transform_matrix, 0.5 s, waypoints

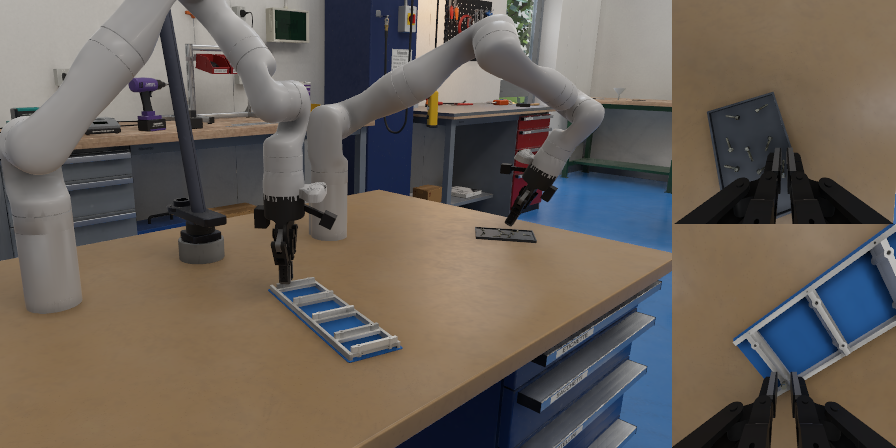R 294 15 49, 0 1 -100, 66 -75 -1, 14. L 352 717 46, -42 -13 -90, -30 95 0, 6. Camera 1093 -584 408, -71 65 -26, 67 74 1
right matrix: 0.751 0.660 0.000 0.294 0.660 -0.751 0.011 0.015 0.008 -0.008 -1.000 0.049; gripper: 0.014
left matrix: -0.857 -0.299 -0.419 0.352 -0.268 0.954 -0.132 0.717 0.439 -0.001 -0.898 0.046; gripper: 0.006

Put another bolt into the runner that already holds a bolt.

right matrix: 0.750 0.661 0.000 0.294 0.661 -0.750 0.012 0.015 0.008 -0.009 -1.000 0.077
left gripper: 0.008
